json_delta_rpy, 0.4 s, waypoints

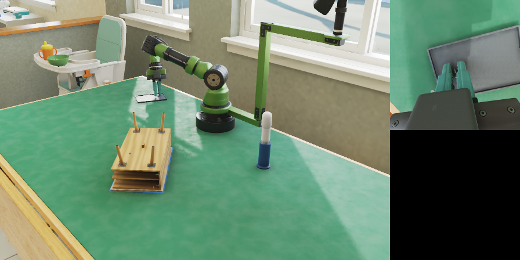R -10 -435 21, 16 30 -94, 88 -47 0, 11. Camera 1105 1139 717, -59 -68 -42, -76 66 0

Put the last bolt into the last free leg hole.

{"arm": {"position": {"x": -0.4, "y": 0.4, "z": -3.0}}}
